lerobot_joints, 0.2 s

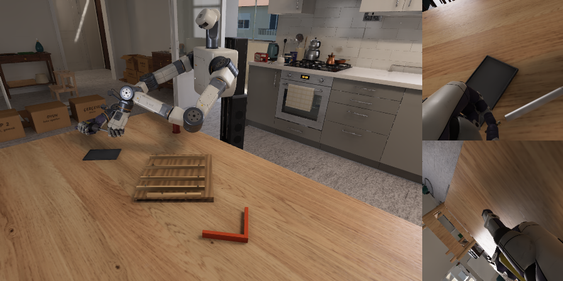R joints 68 4 -94 46 -23 -24 -85, 821 47 100, 80 45 40, 45 -1 -90, 0, tips 67 94 80, 21 40 81, 5 40 80, -11 39 78, -29 45 75. L joints 49 27 -40 89 31 -95 77, 643 187 60, -4 -33 -94, -75 -61 25, 0, tips 18 -41 106, 19 -53 108, 6 -45 63, -10 -43 56, -22 -42 51. Torso joints 606. Base. Camera 694 1377 564, -38 -82 -43, -91 42 1
{"right_j1.pos": 68.4, "right_j2.pos": 3.6, "right_j3.pos": -94.0, "right_j4.pos": 46.2, "right_j5.pos": -22.6, "right_j6.pos": -24.3, "right_j7.pos": -85.5, "right_grip.pos": 0, "right_thumb_x.pos": 66.5, "right_thumb_y.pos": 94.2, "right_thumb_z.pos": 79.8, "right_index_x.pos": 21.1, "right_index_y.pos": 40.5, "right_index_z.pos": 81.2, "right_middle_x.pos": 5.2, "right_middle_y.pos": 39.5, "right_middle_z.pos": 79.6, "right_ring_x.pos": -11.3, "right_ring_y.pos": 38.5, "right_ring_z.pos": 77.7, "right_little_x.pos": -28.7, "right_little_y.pos": 45.1, "right_little_z.pos": 75.5, "left_j1.pos": 49.2, "left_j2.pos": 27.1, "left_j3.pos": -39.8, "left_j4.pos": 88.9, "left_j5.pos": 30.7, "left_j6.pos": -95.4, "left_j7.pos": 77.5, "left_grip.pos": 0, "left_thumb_x.pos": 17.8, "left_thumb_y.pos": -40.8, "left_thumb_z.pos": 106.0, "left_index_x.pos": 19.0, "left_index_y.pos": -53.1, "left_index_z.pos": 107.6, "left_middle_x.pos": 6.1, "left_middle_y.pos": -45.2, "left_middle_z.pos": 62.9, "left_ring_x.pos": -10.3, "left_ring_y.pos": -43.1, "left_ring_z.pos": 56.2, "left_little_x.pos": -21.8, "left_little_y.pos": -41.5, "left_little_z.pos": 51.1, "t1.pos": 606.1, "forward.pos": 0.0, "left.pos": 0.0, "turn_left.pos": 0.0}

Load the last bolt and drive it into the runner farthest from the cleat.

{"right_j1.pos": 68.7, "right_j2.pos": 3.7, "right_j3.pos": -94.3, "right_j4.pos": 46.4, "right_j5.pos": -21.4, "right_j6.pos": -24.3, "right_j7.pos": -86.0, "right_grip.pos": 0, "right_thumb_x.pos": 65.2, "right_thumb_y.pos": 94.7, "right_thumb_z.pos": 80.8, "right_index_x.pos": 21.2, "right_index_y.pos": 39.9, "right_index_z.pos": 76.9, "right_middle_x.pos": 4.6, "right_middle_y.pos": 40.3, "right_middle_z.pos": 74.4, "right_ring_x.pos": -11.9, "right_ring_y.pos": 38.8, "right_ring_z.pos": 72.1, "right_little_x.pos": -28.8, "right_little_y.pos": 45.2, "right_little_z.pos": 74.0, "left_j1.pos": 49.4, "left_j2.pos": 26.8, "left_j3.pos": -40.0, "left_j4.pos": 88.6, "left_j5.pos": 30.4, "left_j6.pos": -95.3, "left_j7.pos": 77.6, "left_grip.pos": 0, "left_thumb_x.pos": 18.1, "left_thumb_y.pos": -45.6, "left_thumb_z.pos": 103.6, "left_index_x.pos": 19.5, "left_index_y.pos": -48.3, "left_index_z.pos": 104.2, "left_middle_x.pos": 6.0, "left_middle_y.pos": -45.3, "left_middle_z.pos": 62.8, "left_ring_x.pos": -10.4, "left_ring_y.pos": -43.3, "left_ring_z.pos": 55.9, "left_little_x.pos": -21.1, "left_little_y.pos": -41.5, "left_little_z.pos": 51.5, "t1.pos": 606.2, "forward.pos": 0.0, "left.pos": 0.2, "turn_left.pos": 0.0}
